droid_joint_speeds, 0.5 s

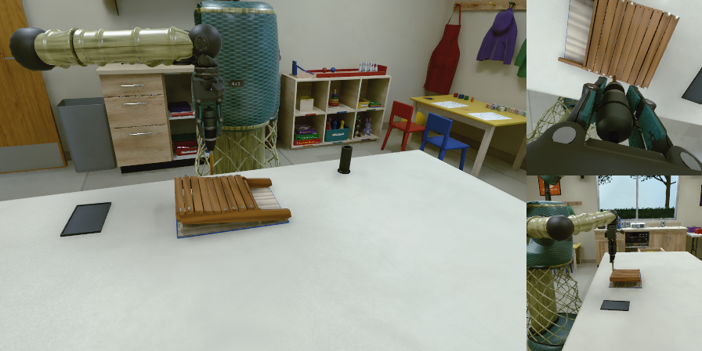R joints 93 43 94 126 95 94 -107, 568 -77 224, 0 0 -100, 18 -98 0, 35. Torso joints 612. Base. Camera 1463 4 517, -89 8 -45, 8 100 2

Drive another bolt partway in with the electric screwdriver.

[0.00, -0.03, -0.01, 0.01, 0.00, -0.01, 0.04, 0.77, 0.000, 0.000, 0.000, 0.000]
